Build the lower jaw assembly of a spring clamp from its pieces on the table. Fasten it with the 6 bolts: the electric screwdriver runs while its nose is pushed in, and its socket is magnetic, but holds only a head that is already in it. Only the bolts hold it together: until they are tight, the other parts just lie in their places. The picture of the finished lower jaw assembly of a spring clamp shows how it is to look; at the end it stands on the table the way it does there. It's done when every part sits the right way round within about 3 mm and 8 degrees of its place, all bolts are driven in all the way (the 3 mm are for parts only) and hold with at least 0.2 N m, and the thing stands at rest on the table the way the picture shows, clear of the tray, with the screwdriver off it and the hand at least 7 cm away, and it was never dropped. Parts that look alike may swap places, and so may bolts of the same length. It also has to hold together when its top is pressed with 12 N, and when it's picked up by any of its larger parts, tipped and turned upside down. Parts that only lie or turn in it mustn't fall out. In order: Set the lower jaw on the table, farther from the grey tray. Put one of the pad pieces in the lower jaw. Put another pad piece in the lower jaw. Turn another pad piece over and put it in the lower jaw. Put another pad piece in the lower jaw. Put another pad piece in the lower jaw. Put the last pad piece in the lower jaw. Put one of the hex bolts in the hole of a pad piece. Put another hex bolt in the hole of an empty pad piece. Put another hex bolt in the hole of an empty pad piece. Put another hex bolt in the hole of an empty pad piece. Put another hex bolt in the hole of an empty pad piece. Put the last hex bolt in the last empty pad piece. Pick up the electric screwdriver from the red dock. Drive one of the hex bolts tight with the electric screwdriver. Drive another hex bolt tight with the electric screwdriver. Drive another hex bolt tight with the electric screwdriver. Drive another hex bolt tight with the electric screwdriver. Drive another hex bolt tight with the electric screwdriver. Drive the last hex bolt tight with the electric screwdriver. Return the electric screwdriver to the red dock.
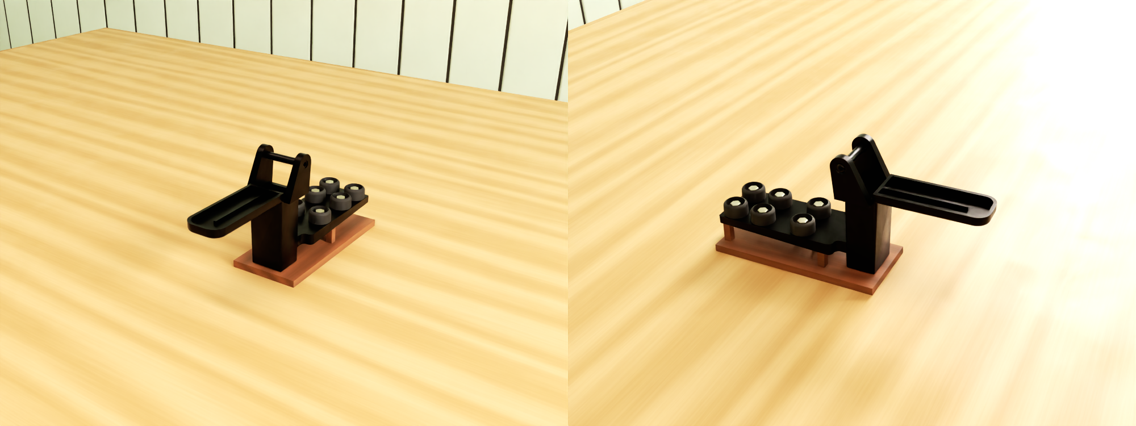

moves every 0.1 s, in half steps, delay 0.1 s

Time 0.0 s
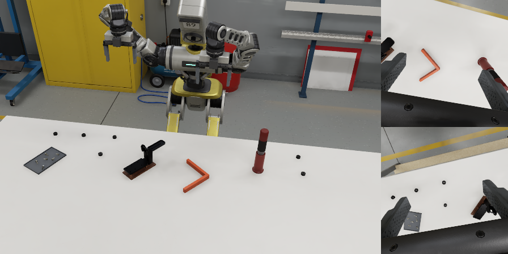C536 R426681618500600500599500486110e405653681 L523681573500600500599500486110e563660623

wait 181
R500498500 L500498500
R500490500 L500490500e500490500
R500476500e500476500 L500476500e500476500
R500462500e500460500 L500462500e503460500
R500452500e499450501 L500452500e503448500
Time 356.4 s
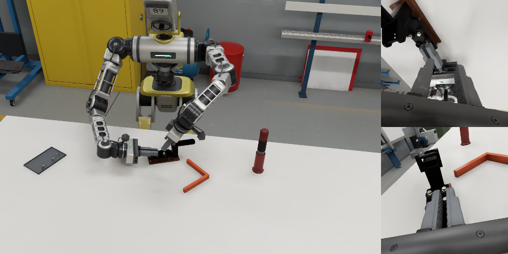C536 R468753551597518515515500401008e393735611 L478731534454587520460500408032e537678586

hold
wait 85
R500500500500500500515
R500500500500500500505
hold
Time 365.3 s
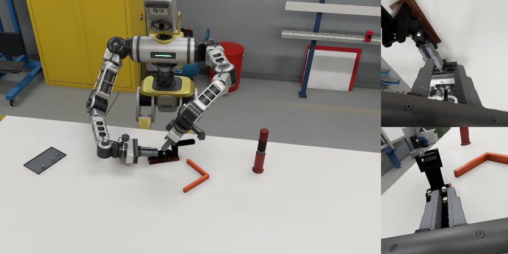C536 R468753551597518515515500401023e393735611 L478731534454587520460500408032e537678586

R497494500
R494490500
R482486499502500504500
R467484500503500511500
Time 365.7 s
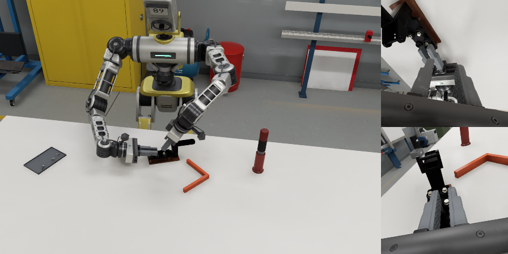C536 R467751551597518515515500401013e393735611 L478731534454587520460500408032e537678586

R448484500506502520500
R429488502509504528500
R410492503510506534500
R400498505511508538505
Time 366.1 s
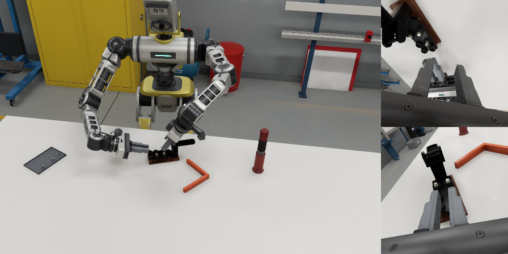C536 R456748551594531515513507401013e383731612 L478731534454587520460500408032e537678586

R397502505511510541500
R397506505511510541500
R397508502511510541497
R398508501510512542500
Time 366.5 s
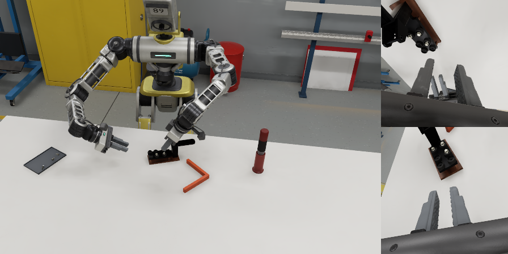C536 R433749552582557512502518402018e369722615 L478731534454587520460500408032e537678586

R398508501508514541500
R398506503507514539500
R400504505506514541500
R400502505506516541500
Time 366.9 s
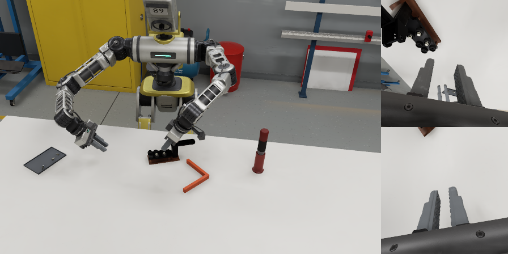C536 R410750553561578509485523404015e361713618 L478731534454587520460500408032e537678586

R401504503504518539500
R401506503501518540500
R400506505501518540500
R401506506500518538500
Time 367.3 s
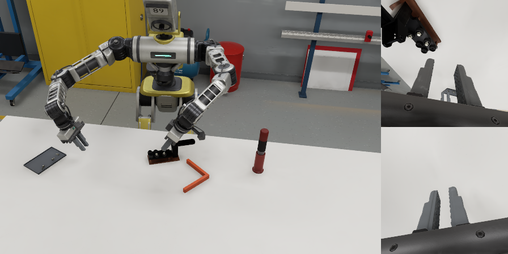C536 R388751554536593505466518408015e355707622 L478731534454587520460500408032e537678586

R407508506498518537500
R417512507497518533500
R434514504498514526500
R452516502499508518500
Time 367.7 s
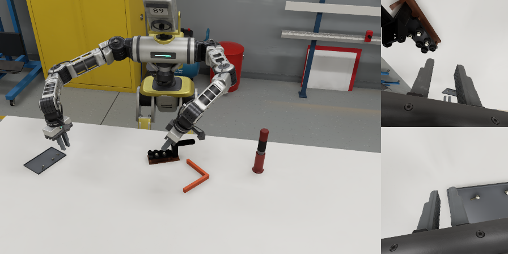C536 R367753556509600501449506414015e352703626 L478731534454587520460500408032e537678586

R473512499499504510500
R490510502499502504500
R499506501
hold
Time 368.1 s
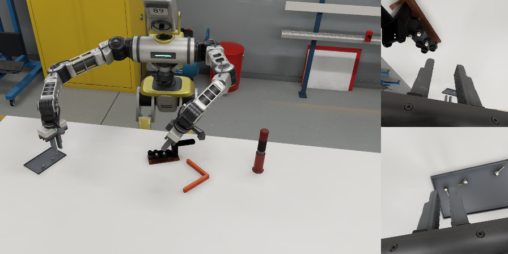C536 R360756556500600500445501416015e351703627 L478731534454587520460500408032e537678586

hold
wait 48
R500502500
R500506497
R500512497
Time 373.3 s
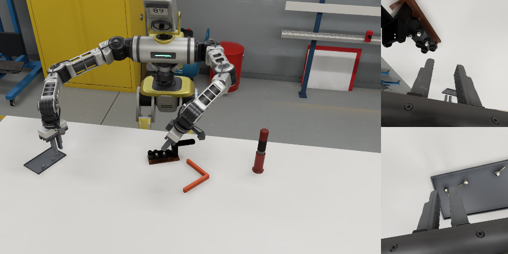C536 R360756556500600500445500416015e351703627 L478731534454587520460500408032e537678586

R499516499
R499520499
R499522499
R500522500
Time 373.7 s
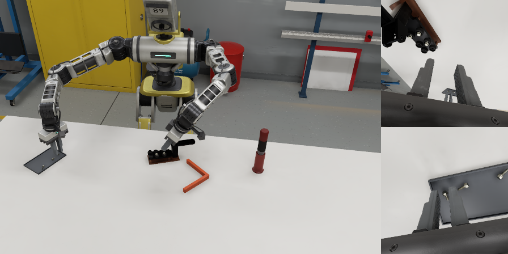C536 R360760556500600500445501416015e351704627 L478731534454587520460500408032e537678586

R500518500
R500512500
R500508500
R499506499
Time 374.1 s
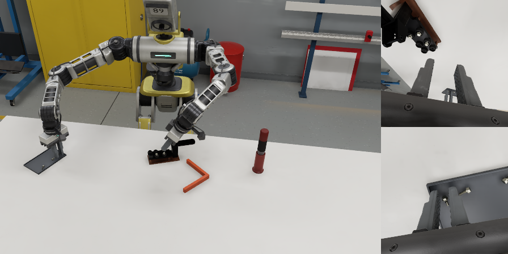C536 R360763556500600500446500416015e352705627 L478731534454587520460500408032e537678586

hold
R500500500
hold
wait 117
R500500500500500500485
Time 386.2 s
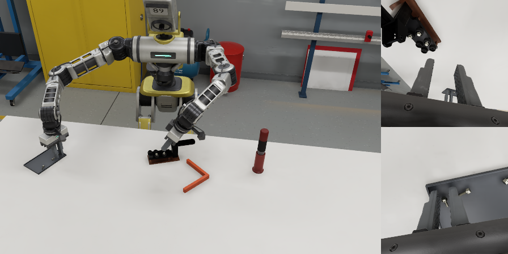C536 R360764555500600500446500416015e352706627 L478731534454587520460500408032e537678586

hold
hold
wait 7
R500498500
R500492500
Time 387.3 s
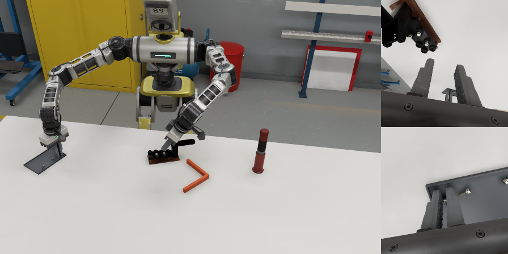C536 R360764555500600500446500416008e352706627 L478731534454587520460500408032e537678586

R503484500
R513478501501498496500
R526474502501494490500
R545472501502490483500
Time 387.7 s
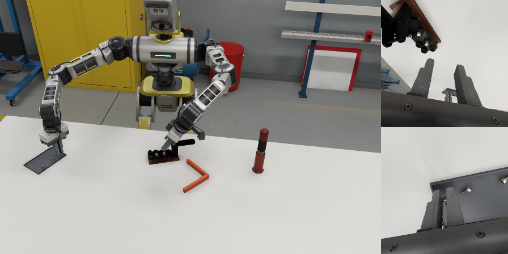C536 R362760556503600501447502416008e352705627 L478731534454587520460500408032e537678586

R562476504503488476500
R581484504502484469500
R592488504502482466500
R599488502502482463500
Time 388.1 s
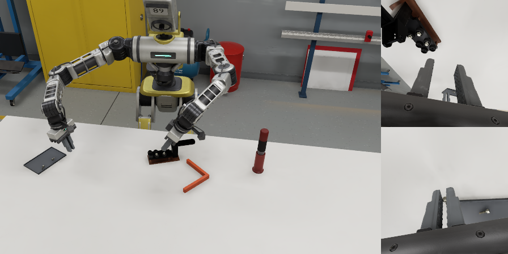C536 R377756556522597503457513410008e352705626 L478731534454587520460500408032e537678586

R600488501500482462500
R600488501499484463500
R600488501496484463500
R596488502495484462500
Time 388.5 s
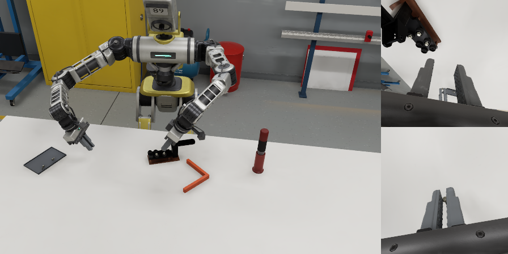C536 R400753556548588507475522406008e356709623 L478731534454587520460500408032e537678586

R592488504495484462500
R592486504495486462500
R593486503495486462500
R593488500492488462500
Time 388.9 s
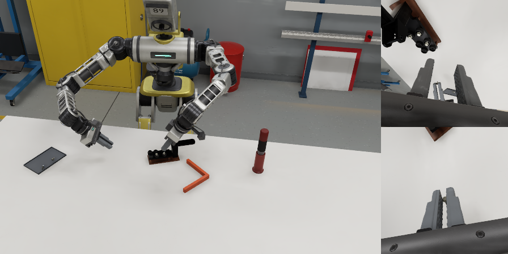C536 R421750557570571511493522403008e361716620 L478731534454587520460500408032e537678586

R593490500492490462500
R593490503492490462500
R595490504489490462500
R596490502489492462500
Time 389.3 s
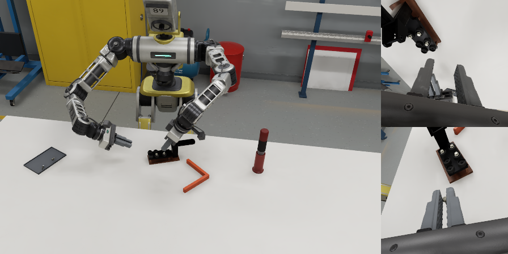C536 R442747557586549513507515401008e369724618 L478731534454587520460500408032e537678586

R593492500489494462500
R582498497489496468500
R564504496491496475500
R544510497495498482500
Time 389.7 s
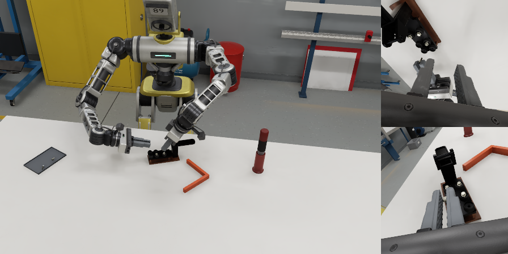C536 R461746557596526515514504401008e381733616 L478731534454587520460500408032e537678586

R527516501497498489500
R511516502
R500514503
R499512501
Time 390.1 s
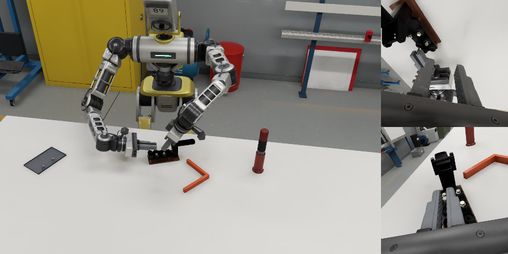C536 R466749557597519515516500401008e387736615 L478731534454587520460500408032e537678586

R500508503
R501504501
R500502500
hold
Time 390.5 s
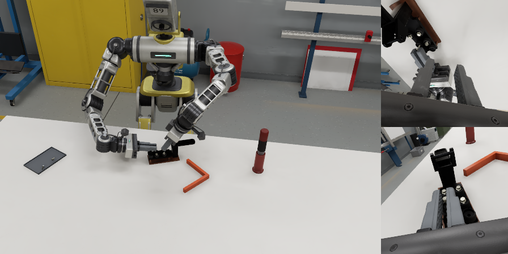C536 R466751557597519515516500401008e387737616 L478731534454587520460500408032e537678586

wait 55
R503502500500500497500
R503504500501500496500
R501504501
R499504501
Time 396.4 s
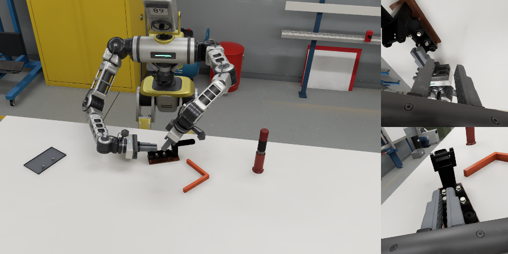C536 R467751557597517515516501401008e388737616 L478731534454587520460500408032e537678586

R497502503
hold
R497500500
hold
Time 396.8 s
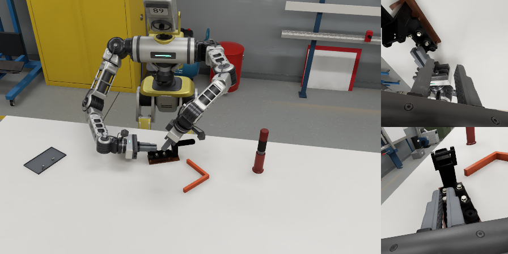C536 R466752557597517515515500401008e387737616 L478731534454587520460500408032e537678586

R497502497
R500502497
R503500497
R504500498
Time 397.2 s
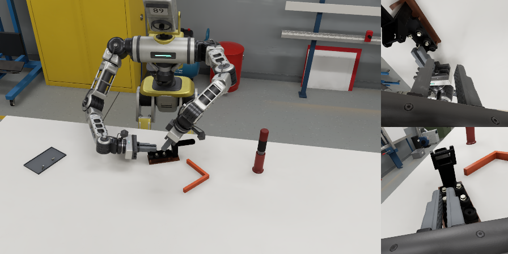C536 R466752557597517515516501401008e388737616 L478731534454587520460500408032e537678586

R504500501
R503500503
R502500504
hold
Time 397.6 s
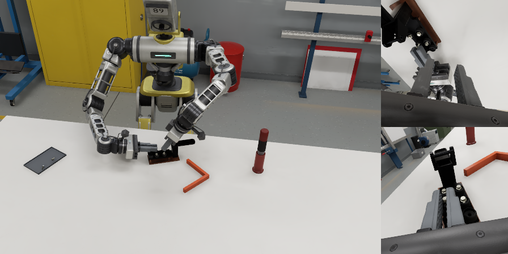C536 R467752557597517515516500401008e388737616 L478731534454587520460500408032e537678586

R497502503
R497502500
R497500497
R500500497
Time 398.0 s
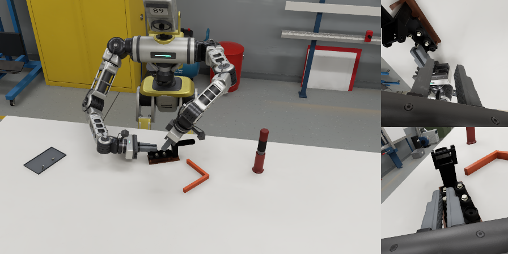C536 R466752557597517515516500401008e387738616 L478731534454587520460500408032e537678586

hold
R501502499
hold
R501502501
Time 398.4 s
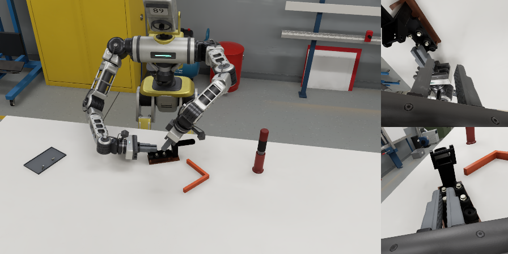C536 R466752557597517515516500401008e388737616 L478731534454587520460500408032e537678586

hold
hold
hold
hold
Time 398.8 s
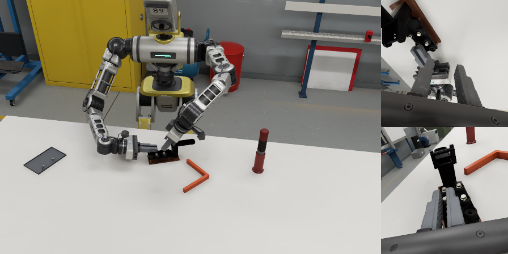C536 R467753557597517515516500401008e388738616 L478731534454587520460500408032e537678586

hold
hold
hold
hold
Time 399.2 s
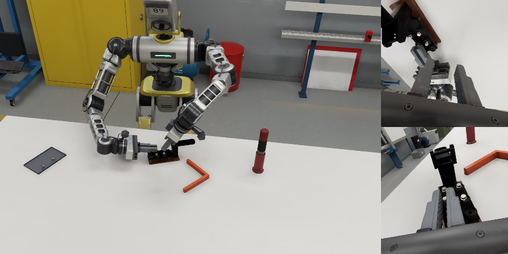C536 R467753557597517515516500401008e388738616 L478731534454587520460500408032e537678586

hold
hold
hold
hold
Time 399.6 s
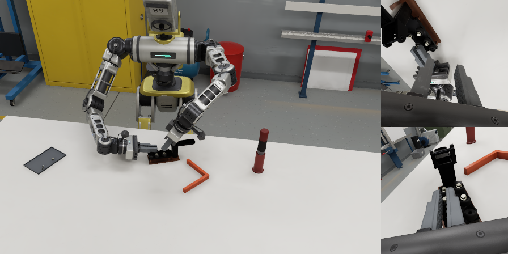C536 R467753557597517515516500401008e388738616 L478731534454587520460500408032e537678586

hold
hold
hold
hold
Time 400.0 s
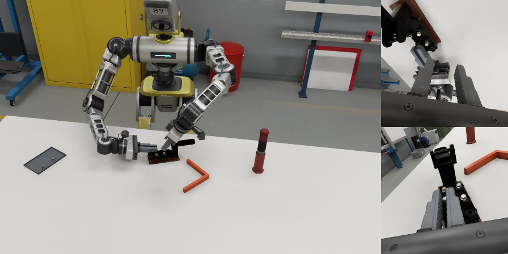C536 R467753557597517515516500401008e388738616 L478731534454587520460500408032e537678586

hold
hold
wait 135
R500500500500500500515
R500500500500500500506
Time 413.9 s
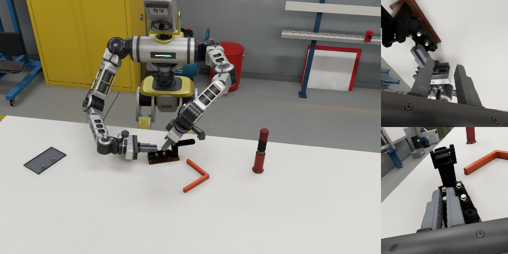C536 R467753557597517515516500401008e388738616 L478731534454587520460500408032e537678586

hold
hold
R499498501
R497492500
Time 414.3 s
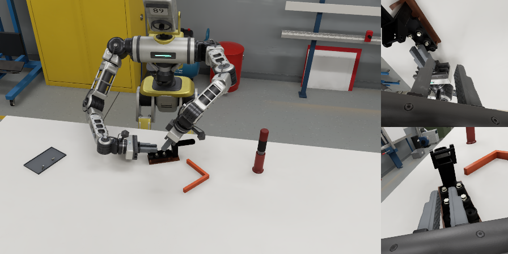C536 R467753557597517515516500401014e388738616 L478731534454587520460500408032e537678586

R491488497501500501500
R481484496504502507500
R466484495510504512500
R446488493519506521500
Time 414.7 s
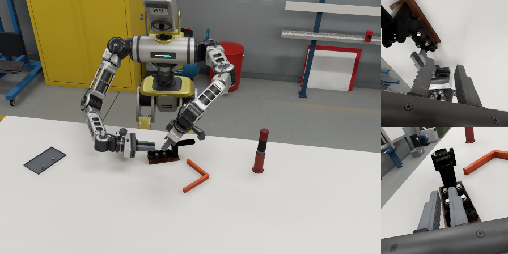C536 R463750557597520515514504401014e386736616 L478731534454587520460500408032e537678586

R429492491528510529500
R415498489534514534500
R406502489537516540503
R404506492535520541500
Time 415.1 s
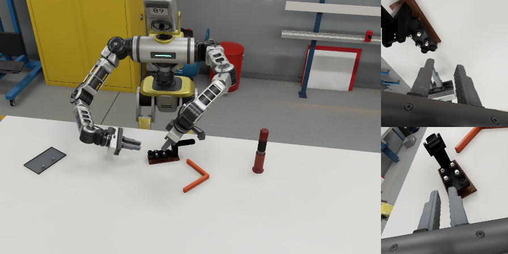C536 R446749555591539513502528404014e375729616 L478731534454587520460500408032e537678586

R402506493535524541500
R404504495534526540500
R402502493531528540500
R404504492530532541500
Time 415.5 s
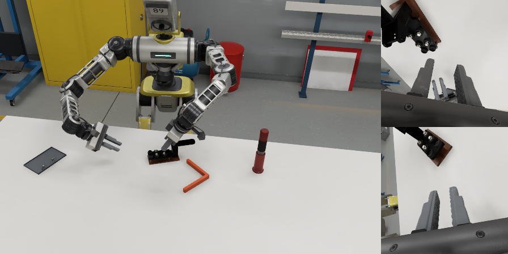C536 R425749554577562511473548417017e365719617 L478731534454587520460500408032e537678586

R405504490528534540500
R403504489527536539500
R402504488524538539500
R402502488520540540500
